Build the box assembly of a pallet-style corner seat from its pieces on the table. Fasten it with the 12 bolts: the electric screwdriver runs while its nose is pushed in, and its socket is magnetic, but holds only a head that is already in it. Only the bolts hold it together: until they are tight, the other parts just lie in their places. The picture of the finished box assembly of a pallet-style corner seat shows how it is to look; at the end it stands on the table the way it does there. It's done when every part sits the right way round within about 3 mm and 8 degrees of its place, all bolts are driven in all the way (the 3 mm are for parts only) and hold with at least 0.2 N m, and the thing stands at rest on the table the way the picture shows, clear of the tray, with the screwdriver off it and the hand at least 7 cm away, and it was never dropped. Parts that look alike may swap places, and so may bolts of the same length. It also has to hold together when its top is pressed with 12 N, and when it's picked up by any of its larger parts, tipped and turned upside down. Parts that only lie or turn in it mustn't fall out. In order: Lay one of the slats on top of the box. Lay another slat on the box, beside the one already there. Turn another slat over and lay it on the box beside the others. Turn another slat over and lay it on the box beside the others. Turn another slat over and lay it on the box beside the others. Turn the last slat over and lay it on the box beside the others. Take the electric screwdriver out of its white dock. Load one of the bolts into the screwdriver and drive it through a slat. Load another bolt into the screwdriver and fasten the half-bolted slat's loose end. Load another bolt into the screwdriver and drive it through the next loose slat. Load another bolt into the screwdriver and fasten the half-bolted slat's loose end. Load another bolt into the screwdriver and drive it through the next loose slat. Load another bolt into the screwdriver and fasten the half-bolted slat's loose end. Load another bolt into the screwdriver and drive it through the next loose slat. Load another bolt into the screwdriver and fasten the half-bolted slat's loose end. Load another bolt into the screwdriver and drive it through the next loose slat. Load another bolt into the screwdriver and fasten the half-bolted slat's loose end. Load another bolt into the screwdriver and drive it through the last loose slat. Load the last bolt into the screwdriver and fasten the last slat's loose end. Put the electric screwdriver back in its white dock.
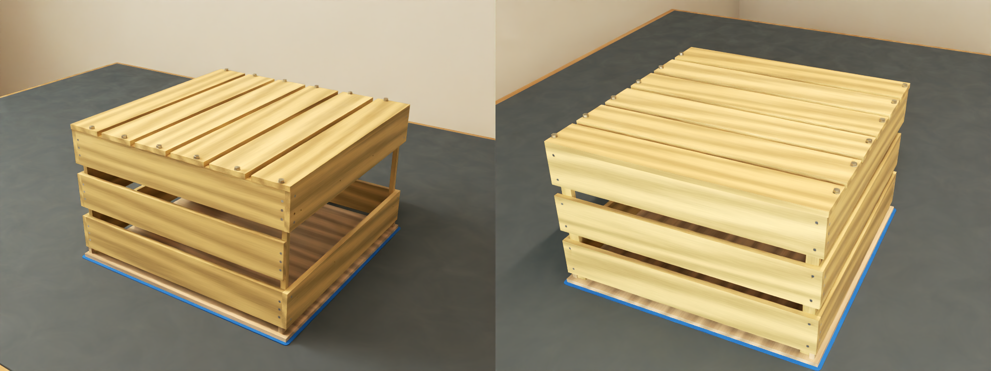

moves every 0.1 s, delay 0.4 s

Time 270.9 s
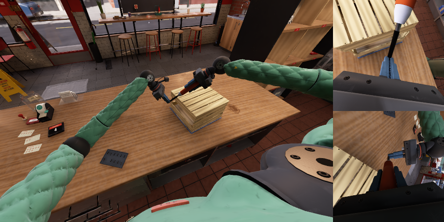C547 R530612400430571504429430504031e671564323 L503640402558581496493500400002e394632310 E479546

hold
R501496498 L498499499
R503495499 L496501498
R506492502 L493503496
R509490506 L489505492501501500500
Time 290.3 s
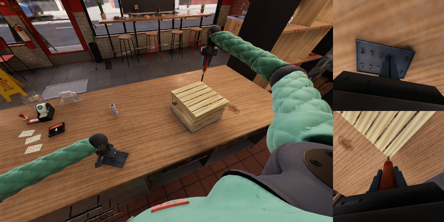C547 R575611478500600500400500507031e633572365 L415694325500600500402500521002e325616238 E479546

R499501498
hold
hold
hold
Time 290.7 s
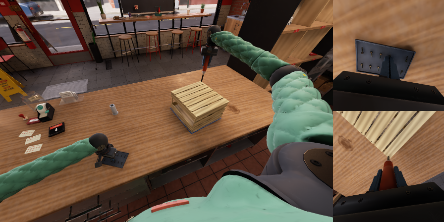C547 R575611478500600500400500507031e633572365 L415694325500600500402500521002e325616238 E479546

hold
hold
hold
hold
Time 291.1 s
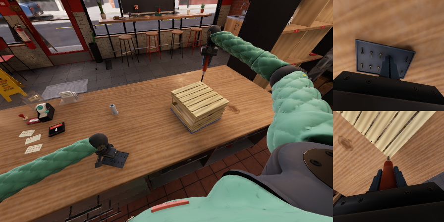C547 R575611478500600500400500507031e633572364 L415694325500600500402500521002e325616238 E479546

R499501498
hold
hold
R500501499
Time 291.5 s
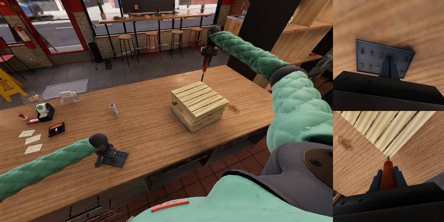C547 R575611478500600500400500507031e633573364 L415694325500600500402500521002e325616238 E479546

hold
hold
R499501498
hold
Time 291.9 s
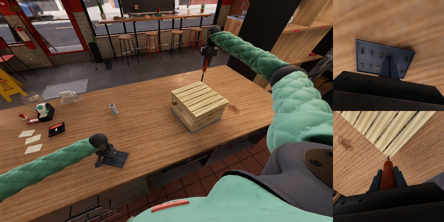C547 R575611478500600500400500507031e633573364 L415694325500600500402500521002e325616238 E479546

hold
hold
hold
hold
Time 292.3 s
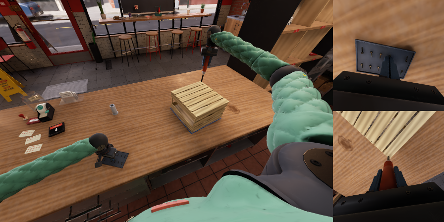C547 R575612478500600500400500507031e633573364 L415694325500600500402500521002e325616238 E479546

hold
hold
hold
hold
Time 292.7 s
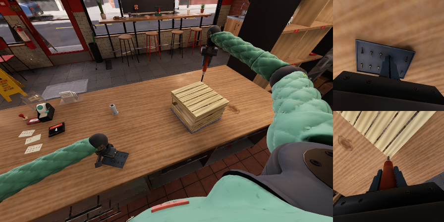C547 R575612478500600500400500507031e633573364 L415694325500600500402500521002e325616238 E479546

R499501498
hold
hold
hold
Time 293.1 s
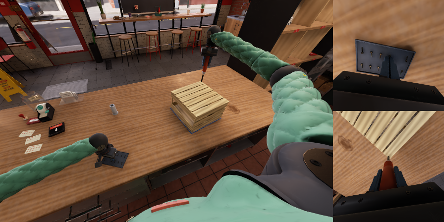C547 R575612478500600500400500507031e633573364 L415694325500600500402500521002e325616238 E479546

hold
hold
hold
R500501499
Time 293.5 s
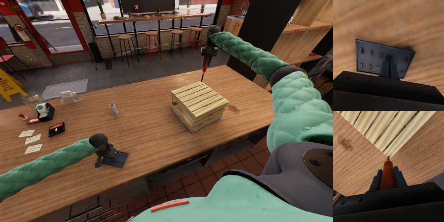C547 R575612478500600500400500507031e633573364 L415694325500600500402500521002e325616238 E479546

hold
hold
R499501498
hold
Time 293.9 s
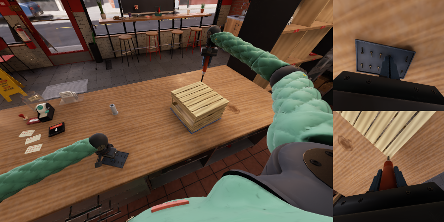C547 R575612478500600500400500507031e633573364 L415694325500600500402500521002e325616238 E479546

hold
hold
hold
hold
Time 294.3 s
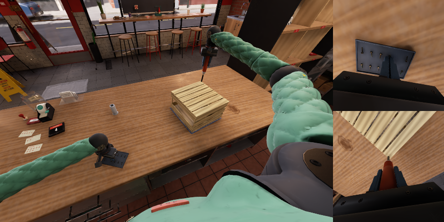C547 R575612478500600500400500507031e633573364 L415694325500600500402500521002e325616238 E479546

hold
hold
hold
hold
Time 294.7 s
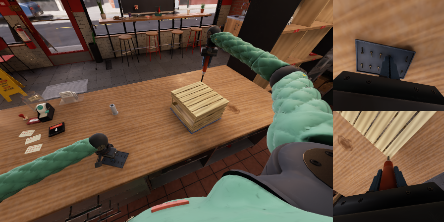C547 R575612478500600500400500507031e633573364 L415694325500600500402500521002e325616238 E479546

R500500499
R500498499
R500497498
hold
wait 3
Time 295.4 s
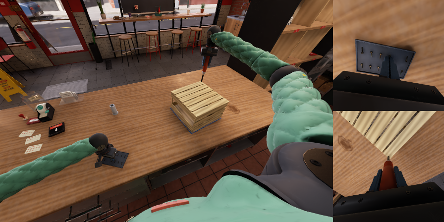C547 R575612478499600500400499507031e633573364 L415694325500600500402500521002e325616238 E479546

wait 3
R499498499
hold
hold
R500498498
hold
hold
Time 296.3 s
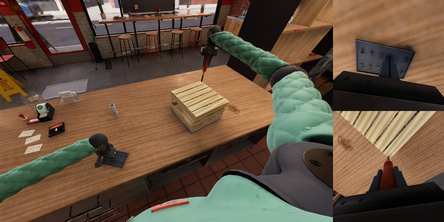C547 R575612478499600500400499507031e633573364 L415693325500600500402500521002e325616238 E479546

hold
hold
hold
hold
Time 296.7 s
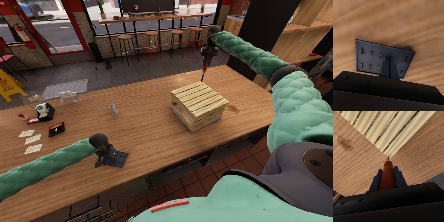C547 R575612477499600500400499507031e633573364 L415693325500600500402500521002e325616238 E479546

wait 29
L500500499
R499496498 L501497501
R499494498 L504492503500499499500
R499491498 L510484509500496498500
R500488498 L516478515500493497500
R500488498 L524475522499488496500
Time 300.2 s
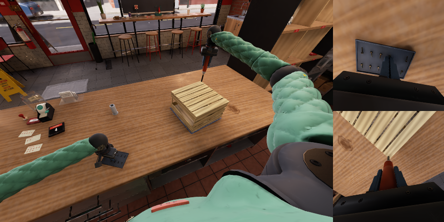C547 R575612477499600500400499507031e633573364 L415693325500600500402500521002e325616238 E479546

R499489498 L530475527498483494500
R497489495 L533476532498480493500
R495489490 L534477533498478492500e522515537
R491488480501500502500 L536478534497476492500
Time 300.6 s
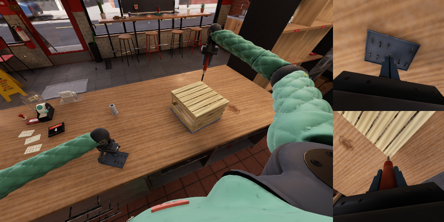C547 R575609477500600500400500507031e633572364 L420687330503600500401503513002e327616242 E479546

R487487470501500505500e512500491 L536479533496476491500
R483486460500500509500 L537479534495476491500
R479490454500500512500 L536480533495477492500
R475495451501500514500 L536481533494477492500
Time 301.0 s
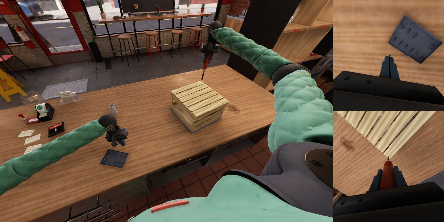C547 R574606475500600500400500507031e634571363 L433677342512599499402512487002e334621255 E479546

R473497451501499515500 L536481533493477492500
R473499450500499516500 L537482533492478492500e534511535
R472501449500500516500 L538481534492478492500
R473502451501500516500 L536481533492478492500
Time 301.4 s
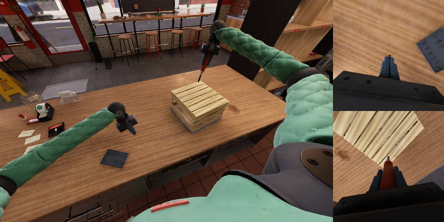C547 R566602457486599502401486507031e644571355 L450668359526596498417522448002e345628269 E479546

R473502450501499516500 L537481533491478492500
R473504449501499516500 L538482532490479492500
R472506451501500516500 L537481531489479492500
R472507454501500516500 L535482530489480493500e538501528
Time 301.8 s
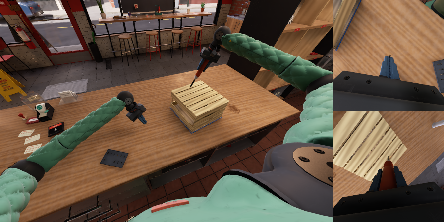C547 R554602437464593503407464506031e656571342 L466660374538592497442521422002e359632282 E479546

R471508457501500515500 L534483529489482493500
R474508464500499512500 L529486525492486494500
R477509470500499510500 L526488520494489496500
R482507479500500507500 L519490514496493498500
